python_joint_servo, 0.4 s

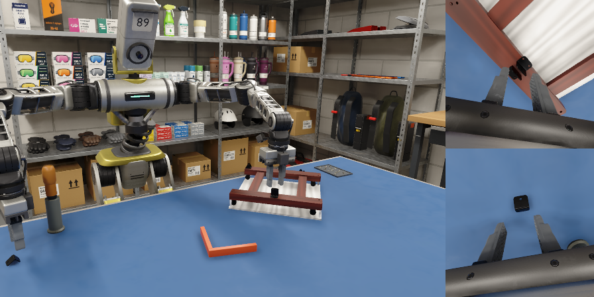R joints 96 57 -119 68 -77 69 86, 498 -445 60, 0 0 -100, -98 -20 0, 43. L joints 96 32 -114 52 108 -79 9, 578 304 104, -4 1 -100, 13 99 0, 33. Torso joints 363. Base. Camera 1395 -386 507, -83 49 -26, 51 86 1
right.servo_j([1.680, 0.997, -2.080, 1.187, -1.346, 1.210, 1.504])
right.gripper.move(0.043)
left.servo_j([1.671, 0.564, -1.996, 0.909, 1.877, -1.371, 0.161])
left.gripper.move(0.033)
torso.move(0.363)
base.move(0.000, 0.000, 0.000)

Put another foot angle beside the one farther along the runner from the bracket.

right.servo_j([1.671, 0.995, -2.079, 1.183, -1.346, 1.203, 1.503])
left.servo_j([1.694, 0.563, -2.061, 0.939, 1.920, -1.305, 0.809])
left.gripper.move(0.030)
torso.move(0.367)
